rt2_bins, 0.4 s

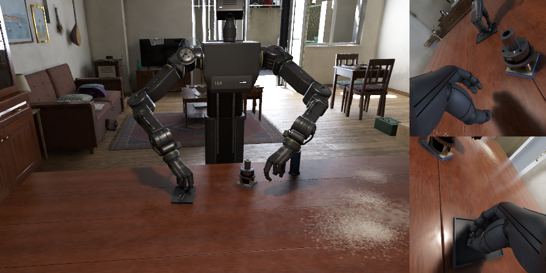R 539 -242 19, -3 -2 -100, 68 73 -4, 10, tips 13 28 105, 20 51 105, 6 51 106, -8 34 55, -18 33 50. L 580 89 71, 0 0 -100, -34 94 0, 40, tips 12 -13 104, 20 -65 105, 5 -66 105, -8 -34 56, -18 -32 50. Base. Camera 1563 -241 582, -94 7 -33, 8 100 -1

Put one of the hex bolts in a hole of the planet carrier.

0 128 127 124 128 126 126 221 128 128 128 128 128 128 128 128 128 128 128 128 128 128 128 128 128 128 128 128 128 129 128 128 128 128 128 128 128 128 128 128 128 128 128 128 128 128 128 128
